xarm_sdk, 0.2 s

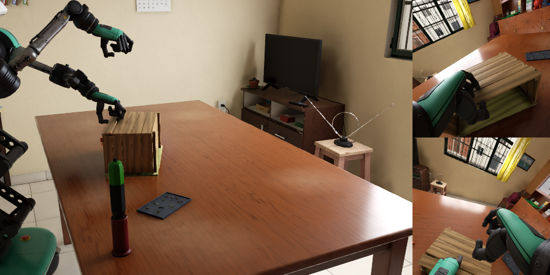R 614 -177 402, 21 26 -94, 98 -6 20, 20, tips 17 22 106, 17 71 107, 6 44 74, -10 40 66, -21 39 59. L 573 -176 150, 18 -32 -93, -98 5 -20, 15, tips 16 -26 106, 17 -68 107, 6 -44 65, -10 -42 57, -22 -41 52. Base. Camera 765 -1743 582, 10 95 -30, 99 -10 0
right.set_servo_cartesian([614.2, -177.4, 401.7, 168.0, -15.5, 90.0])
right.set_gripper_position(178)
right.move_thumb(16.6, 22.3, 106.4)
right.move_index(17.1, 71.2, 107.4)
right.move_middle(6.2, 43.6, 74.2)
right.move_ring(-9.9, 39.8, 65.6)
right.move_little(-21.0, 39.0, 59.5)
left.set_servo_cartesian([573.3, -175.5, 150.2, -167.7, -17.7, -96.5])
left.set_gripper_position(137)
left.move_thumb(16.5, -25.9, 106.2)
left.move_index(17.3, -68.2, 107.1)
left.move_middle(6.3, -44.5, 64.7)
left.move_ring(-10.5, -42.2, 57.3)
left.move_little(-21.6, -40.9, 51.9)
base.move(0.0, 0.0, 0.0)

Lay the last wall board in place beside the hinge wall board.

right.set_servo_cartesian([614.6, -177.4, 401.5, 168.0, -15.4, 90.0])
right.set_gripper_position(176)
right.move_thumb(16.6, 22.0, 106.3)
right.move_index(17.1, 71.4, 107.5)
right.move_middle(6.2, 43.7, 73.9)
right.move_ring(-10.0, 39.7, 65.7)
right.move_little(-20.9, 39.0, 59.0)
left.set_servo_cartesian([573.5, -175.4, 148.3, -167.8, -17.7, -96.5])
left.set_gripper_position(121)
left.move_thumb(16.4, -26.8, 106.3)
left.move_index(17.3, -67.2, 107.1)
left.move_middle(6.3, -44.5, 63.7)
left.move_ring(-10.4, -42.2, 56.3)
left.move_little(-21.6, -41.9, 51.9)
base.move(0.2, 0.0, 0.0)
